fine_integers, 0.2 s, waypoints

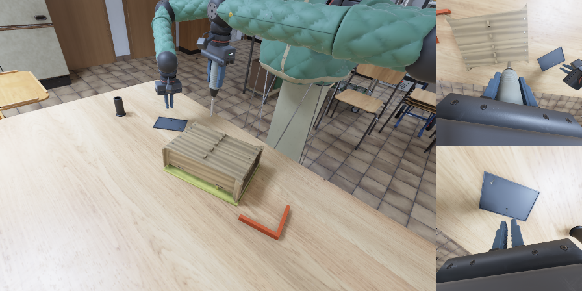R 665 -157 88, -1 -5 -100, 99 -14 0, 9. L 614 132 319, 2 -1 -100, 14 -99 1, 37. Base. Camera 1027 726 621, -48 -62 -63, -83 55 9
66453,-15741,8816,23451,20466,-577,911,61366,13188,31893,31230,2132,267,3686,0,0,0

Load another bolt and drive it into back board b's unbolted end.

65928,-15985,7036,23694,17896,-3209,955,60250,17857,31511,31177,3659,305,2686,-2,11,8
